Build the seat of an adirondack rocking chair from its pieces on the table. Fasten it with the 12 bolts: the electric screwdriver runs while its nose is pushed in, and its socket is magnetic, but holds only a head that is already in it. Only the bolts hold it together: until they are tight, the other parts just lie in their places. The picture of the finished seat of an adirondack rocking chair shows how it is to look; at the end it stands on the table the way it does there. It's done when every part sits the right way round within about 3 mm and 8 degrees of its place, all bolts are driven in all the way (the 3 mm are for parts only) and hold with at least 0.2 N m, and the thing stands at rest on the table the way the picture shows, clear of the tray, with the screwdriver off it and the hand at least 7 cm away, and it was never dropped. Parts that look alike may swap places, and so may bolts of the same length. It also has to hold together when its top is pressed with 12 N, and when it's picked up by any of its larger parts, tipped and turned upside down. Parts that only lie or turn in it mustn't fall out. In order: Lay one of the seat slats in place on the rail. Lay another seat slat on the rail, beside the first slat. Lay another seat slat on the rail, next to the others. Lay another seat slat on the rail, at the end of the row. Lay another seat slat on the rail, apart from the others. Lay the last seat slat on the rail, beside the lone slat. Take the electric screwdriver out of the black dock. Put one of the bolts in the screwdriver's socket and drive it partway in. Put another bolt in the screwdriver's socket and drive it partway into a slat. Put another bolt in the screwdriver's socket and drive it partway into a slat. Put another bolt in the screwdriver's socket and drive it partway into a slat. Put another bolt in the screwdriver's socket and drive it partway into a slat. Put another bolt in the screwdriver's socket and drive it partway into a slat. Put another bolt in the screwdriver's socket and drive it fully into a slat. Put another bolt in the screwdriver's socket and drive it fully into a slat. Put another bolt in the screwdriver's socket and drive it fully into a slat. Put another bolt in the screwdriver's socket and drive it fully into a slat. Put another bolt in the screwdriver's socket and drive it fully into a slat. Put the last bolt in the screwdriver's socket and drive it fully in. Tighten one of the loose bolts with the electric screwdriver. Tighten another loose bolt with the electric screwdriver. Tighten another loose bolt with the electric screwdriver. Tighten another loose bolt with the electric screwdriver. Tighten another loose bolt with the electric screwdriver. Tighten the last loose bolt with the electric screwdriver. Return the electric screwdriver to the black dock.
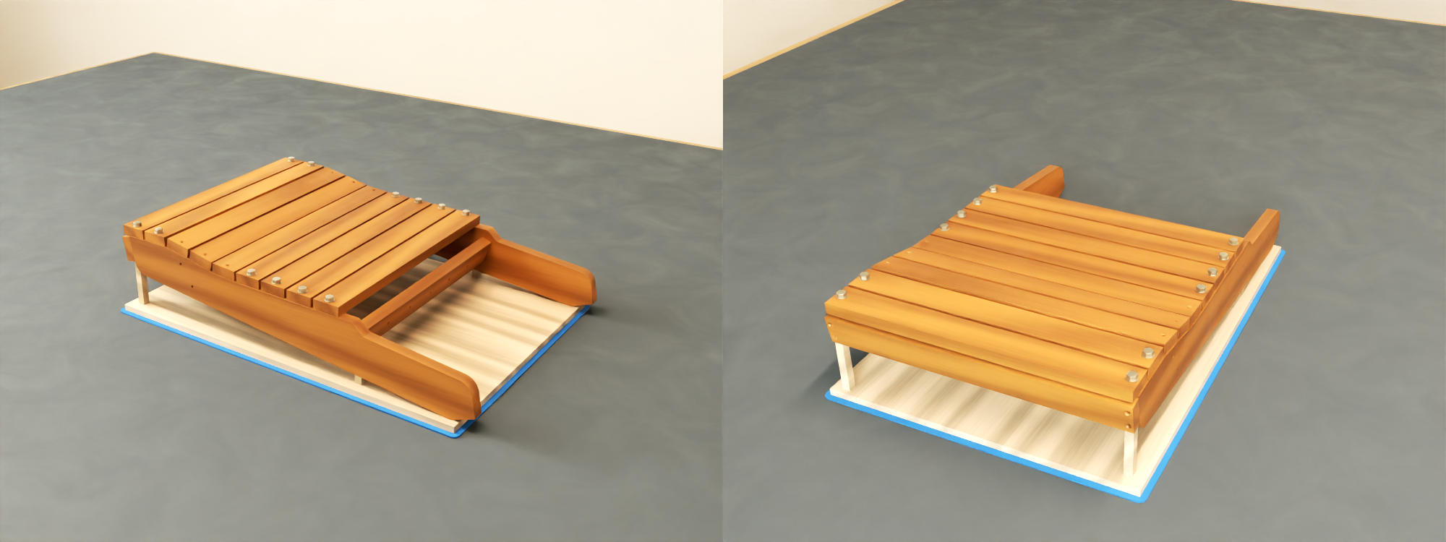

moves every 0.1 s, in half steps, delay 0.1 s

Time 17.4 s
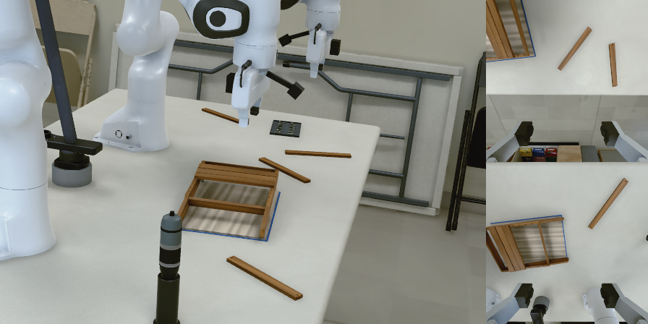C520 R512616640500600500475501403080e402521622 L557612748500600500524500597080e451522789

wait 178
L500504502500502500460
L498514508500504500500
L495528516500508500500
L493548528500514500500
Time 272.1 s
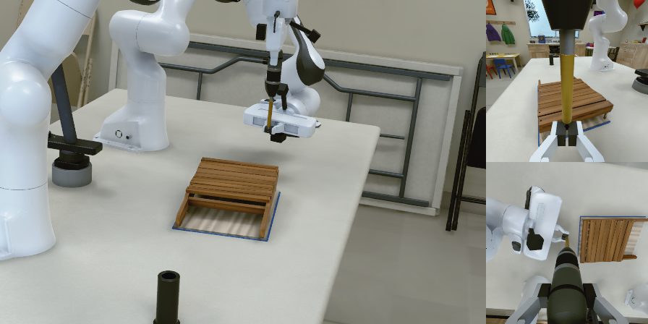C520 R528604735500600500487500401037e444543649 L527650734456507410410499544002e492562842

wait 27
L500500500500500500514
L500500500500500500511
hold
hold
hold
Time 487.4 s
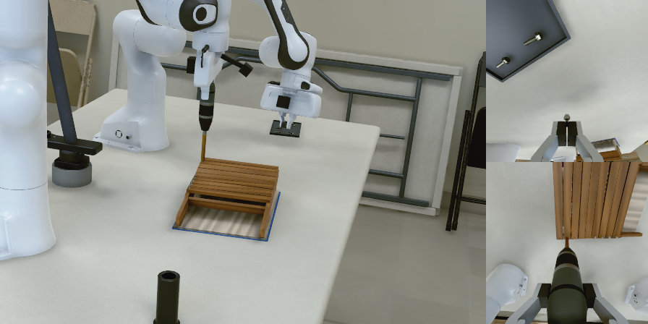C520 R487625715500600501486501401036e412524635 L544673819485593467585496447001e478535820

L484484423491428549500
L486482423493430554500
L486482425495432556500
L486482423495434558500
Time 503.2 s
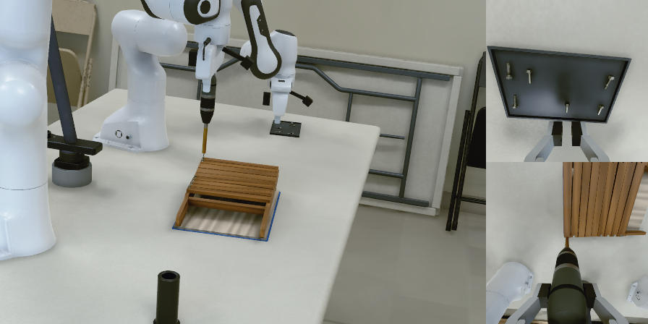C520 R487621721500600501487501401036e415525636 L540679855501600500497500400010e476538829

R498498506
R494496504
R492496498
R496496494
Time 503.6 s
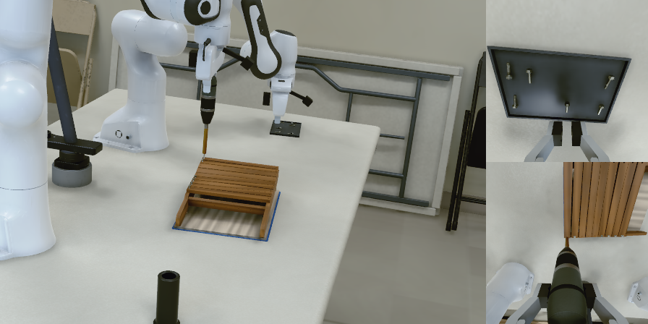C520 R487622721501600501486501401036e415525636 L540679855501600500497500400010e476538829

R502498494
R506498498
R506498502
R502498504
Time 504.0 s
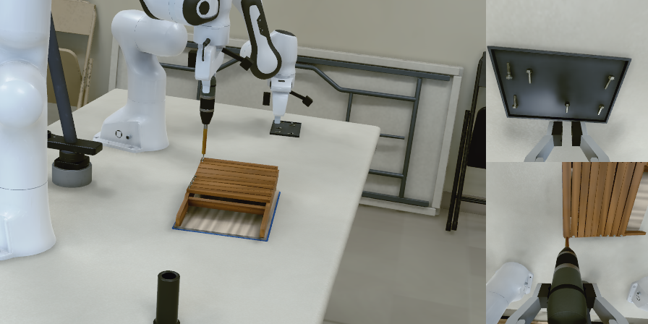C520 R487622720500600501486501401036e415525636 L540679855501600500497500400010e476538829

R496498504
R496498502
hold
hold
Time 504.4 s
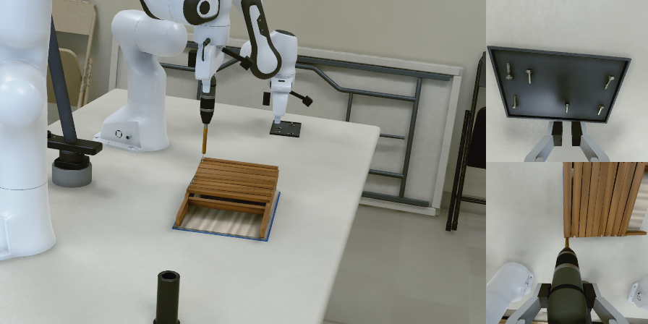C520 R487622721501600501486501401036e415525636 L540679855501600500497500400010e476538829

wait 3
R500500500
R502502498
R502502498
R502502498
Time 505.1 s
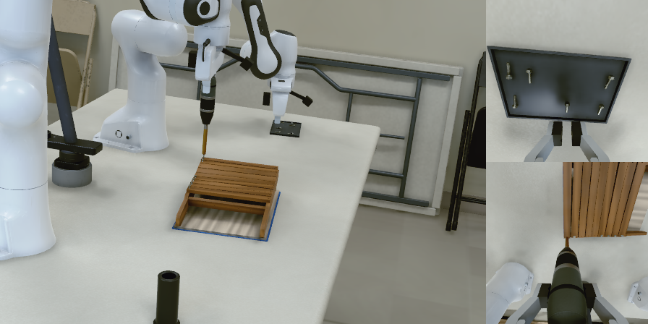C520 R487622721501600501486501401036e415525636 L540679855501600500497500400010e476538829

hold
R500502500
R500502500
R500504498
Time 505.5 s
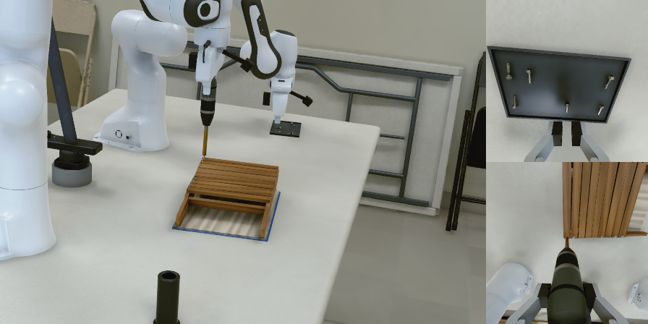C520 R487623721501600501486501401036e416525636 L540679855501600500497500400010e476538829

hold
hold
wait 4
R500500502
R500500504
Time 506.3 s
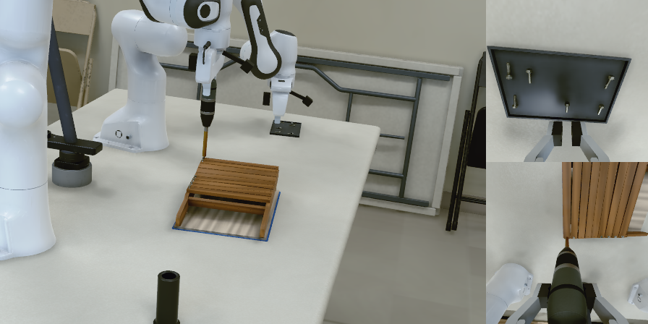C520 R487624720500600501486501401036e416525636 L540679855501600500497500400010e476538829

R500500506
hold
R500498504
hold
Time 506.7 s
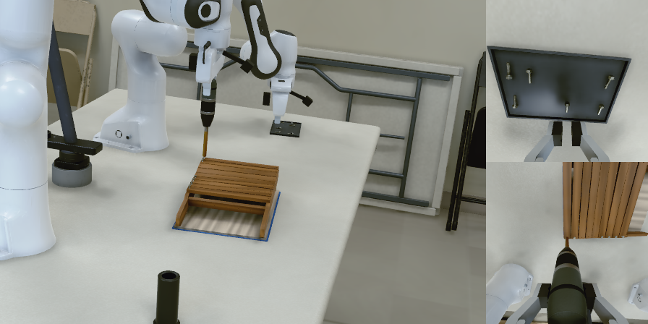C520 R488624721501600500486500401036e416525637 L540679855501600500497500400010e476538829

hold
R500498498
hold
hold
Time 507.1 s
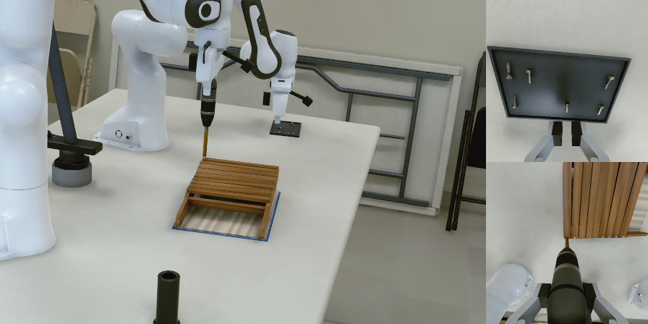C520 R487624721501600500487500401036e417525637 L540679855501600500497500400010e476538829

hold
hold
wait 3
R500502500
R500504500
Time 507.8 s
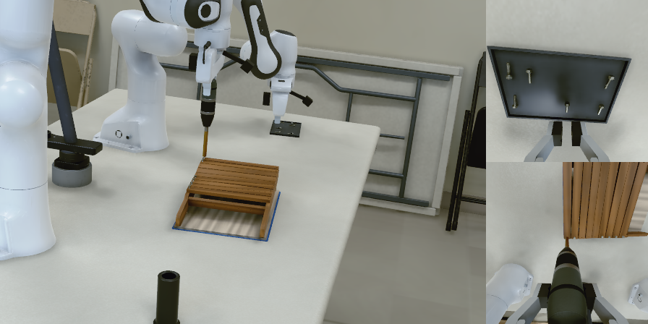C520 R488624721501600500486500401036e416525637 L540679855501600500497500400010e476538829

R500506500
R498508500
R498508500
hold
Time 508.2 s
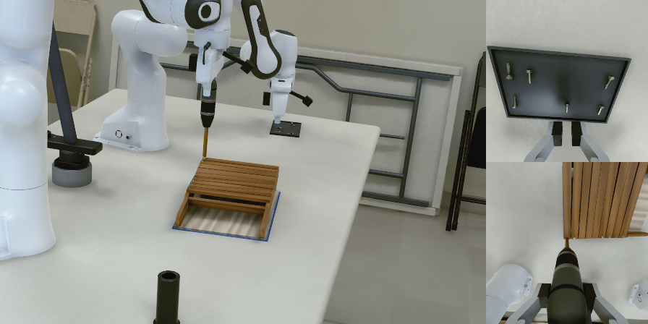C520 R487624721501600500486500401036e417525637 L540679855501600500497500400010e476538829

hold
hold
hold
hold
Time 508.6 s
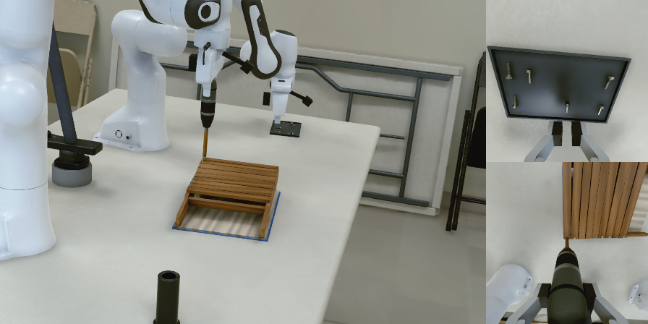C520 R487624721501600500486500401036e417525637 L540679855501600500497500400010e476538829

hold
hold
hold
hold
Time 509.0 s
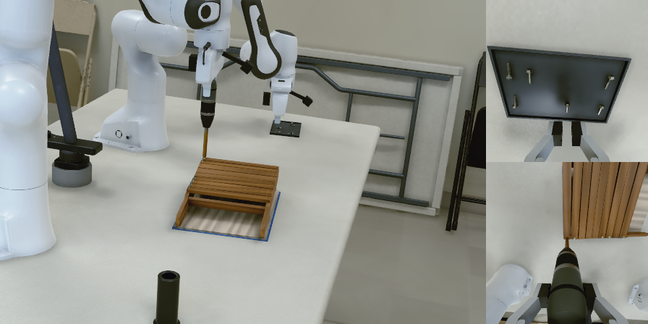C520 R487624721501600500486500401036e417525637 L540679855501600500497500400010e476538829

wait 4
R500504500
R500502500
R500500498
hold
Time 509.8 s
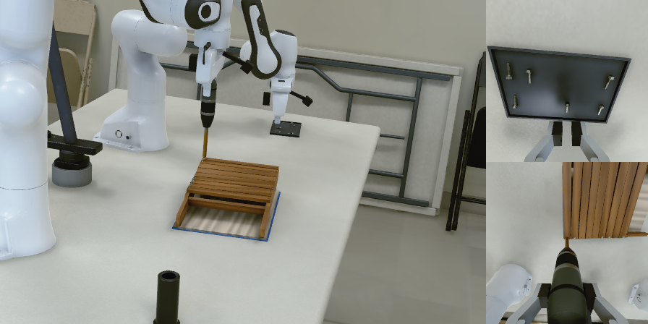C520 R488624721501600500486500401036e417525637 L540679855501600500497500400010e476538829

R500502500
hold
hold
hold
hold
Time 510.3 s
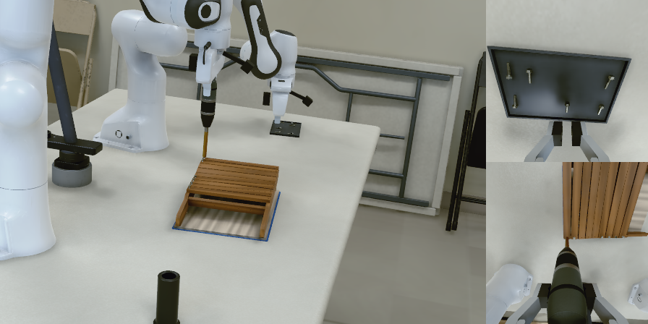C520 R488624721500600500486500401036e417525637 L540679855501600500497500400010e476538829

hold
hold
hold
hold
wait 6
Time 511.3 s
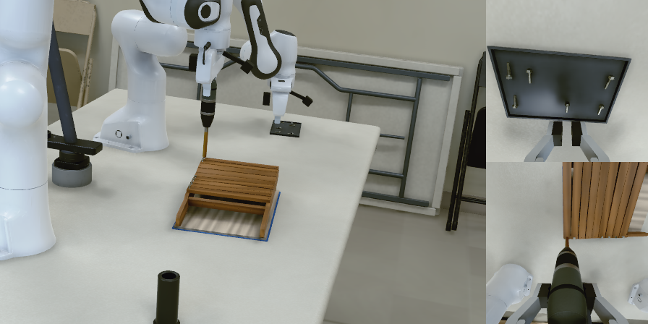C520 R488624721501600500486500401036e416525637 L540679855501600500497500400010e476538829

hold
hold
hold
hold
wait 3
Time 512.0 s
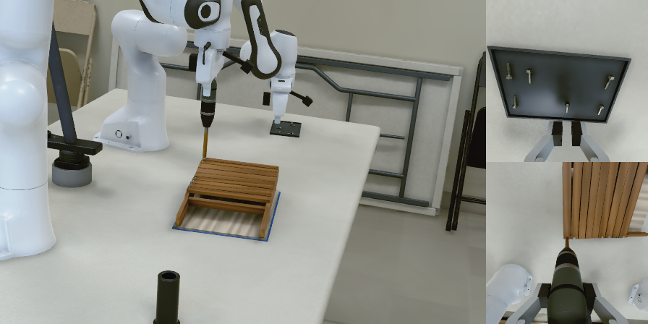C520 R488624721501600500486500401036e416525637 L540679855501600500497500400010e476538829

hold
hold
hold
hold
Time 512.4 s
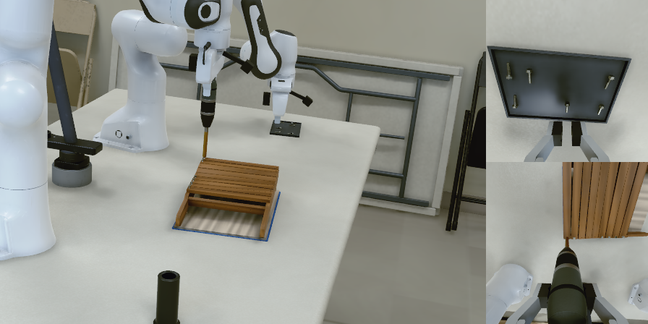C520 R488624721501600500486500401036e416525637 L540679855501600500497500400010e476538829

hold
hold
hold
hold
hold
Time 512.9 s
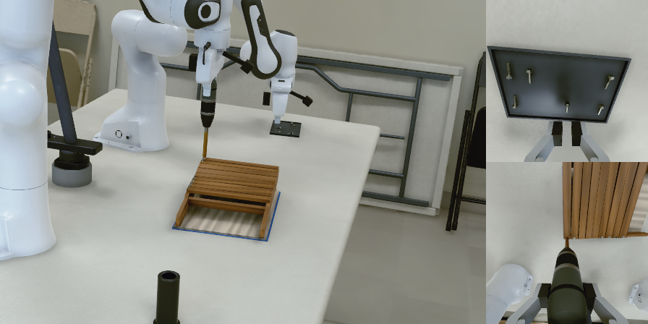C520 R488624721501600500486500401036e416525637 L540679855501600500497500400010e476538829

hold
hold
hold
hold
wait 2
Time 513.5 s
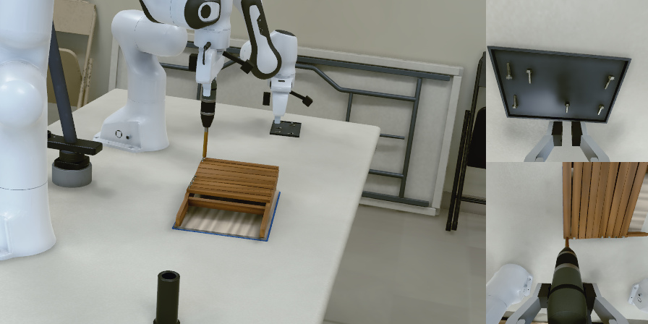C520 R488624721501600500486500401036e416525637 L540679855501600500497500400010e476538829

hold
hold
L500502500
L500510500
L498516500
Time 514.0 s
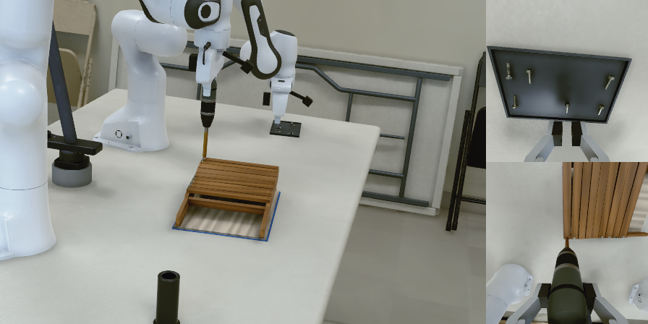C520 R488624721501600500486500401036e416525637 L540680855501600500497500400010e476538829

L498520498
L500520498
L500516500
L500510502
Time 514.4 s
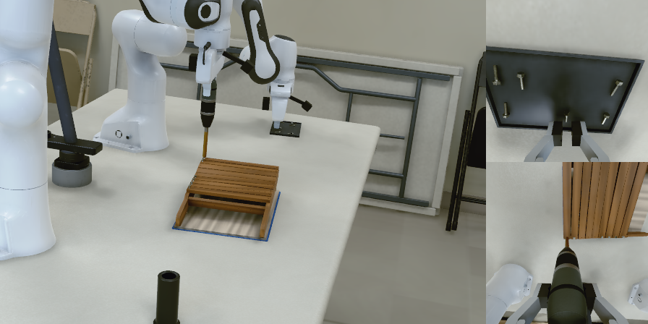C520 R488624721501600500486500401036e416525637 L540684854501600500497500400010e479541831

L500504500
L500502500
L500502500
hold
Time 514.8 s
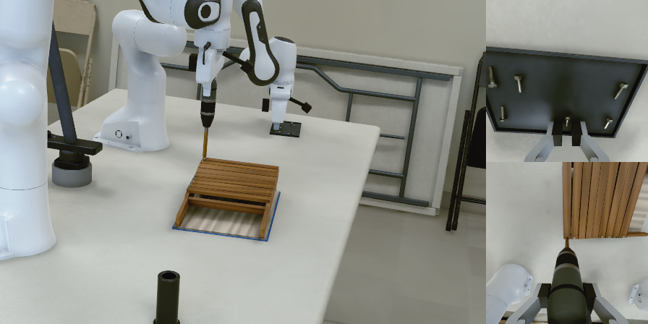C520 R488624721501600500486500401036e416525637 L540685855501600500497500400010e480542831

hold
L500500500500500500490
hold
hold
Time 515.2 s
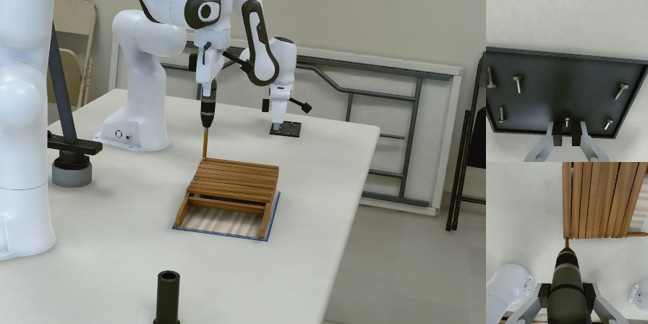C520 R488624721501600500486500401036e416525637 L540685854501600500497500400010e480542832

hold
hold
hold
hold
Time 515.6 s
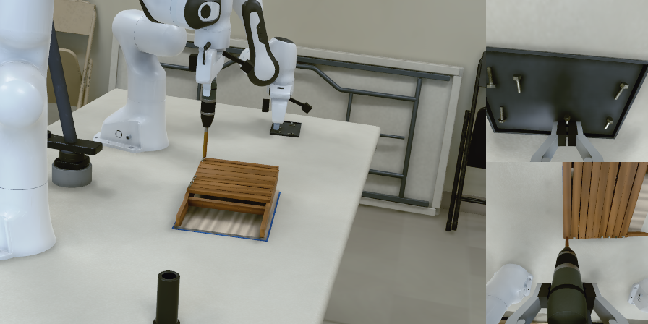C520 R488624721501600500486500401036e416525637 L540685854501600500497500400001e480542832

hold
hold
hold
hold
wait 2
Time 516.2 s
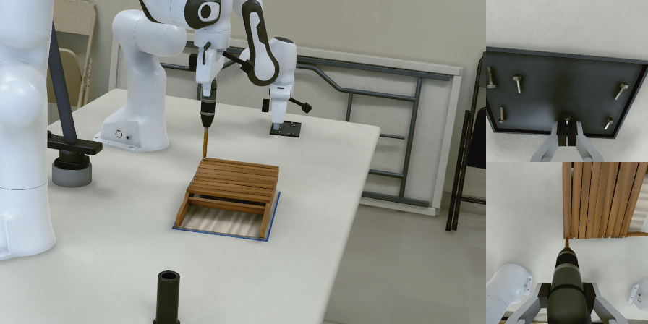C520 R488624721501600500486500401036e416525637 L540685854501600500497500400001e480542832

L500492500
L500482500
L501470490496488502500
L498464468490468507500
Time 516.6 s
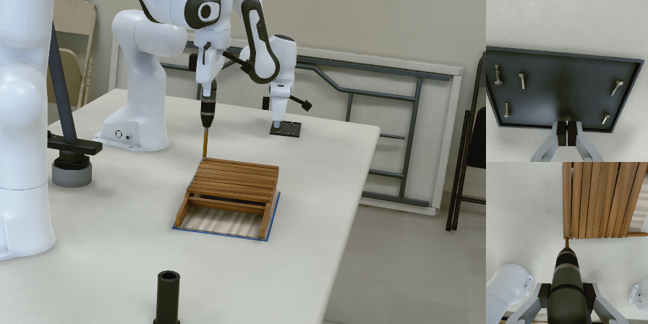C520 R488624721501600500486500401036e416525637 L540683854501600500498500400001e479541831

L495466446485448513500
L494476432481430519500
L494484422479420523500
L492486416481420527500
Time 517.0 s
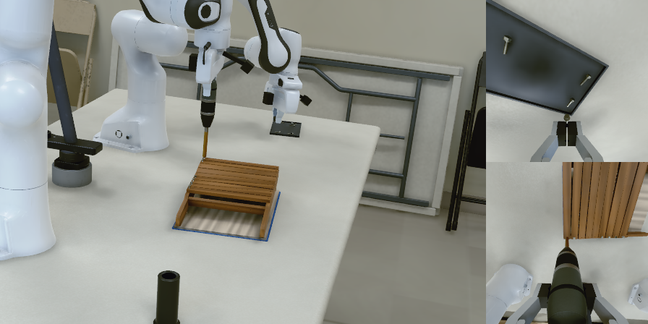C520 R488624721500600500486500401036e417525637 L539676842494599486542490410001e475536825

L490486416484420533500
L492484416484420537500
L492484416486422541500
L492482416488426543500
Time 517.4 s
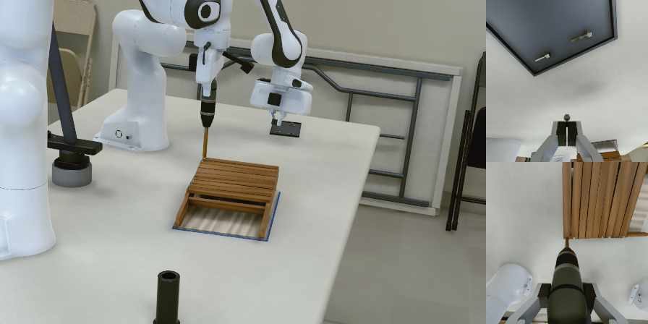C520 R488624721501600500486500401036e416525637 L537673824484593467588499453001e475533820

L492482416488428547500
L492484418491428551500
L492484418493430554500
L492482418493434558500
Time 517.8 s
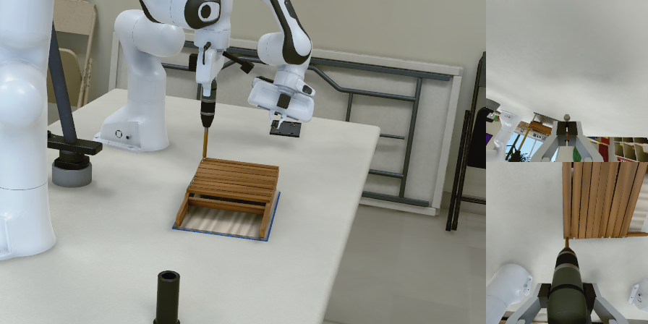C520 R488624721501600500486500401036e416525637 L535669806475583450595531506001e476533816

L494482418495438562500
L492482418497440564500
L492482418499442566500
L494484418500446570500
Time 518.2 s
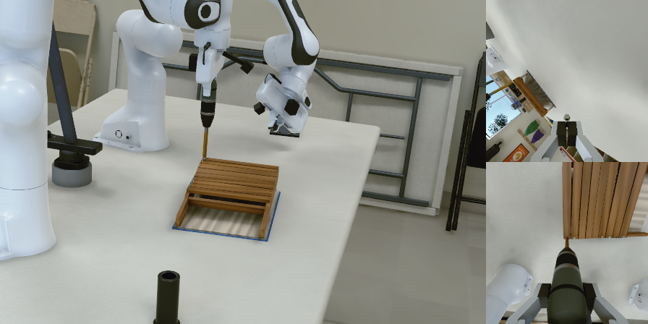C520 R488624721501600500486500401036e416525637 L533665788468568434558569543001e479534813

R500494500 L492484416502450572500e522514503
R500484500 L490486416504454574500
R510468503 L490484418504458576500
R531454510 L488482421504462580500
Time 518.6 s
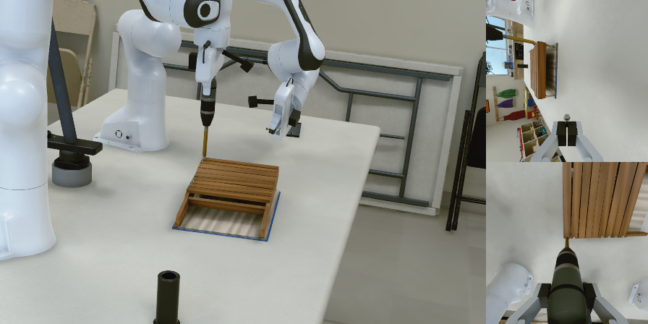C520 R488622721501600501487501401036e416525636 L531662770462550423494582556001e483536812

R555452519 L490480422506466582500
R577456526 L492484420506470582500
R590460529 L494484420506474582500
R596462531 L494482422506478584500
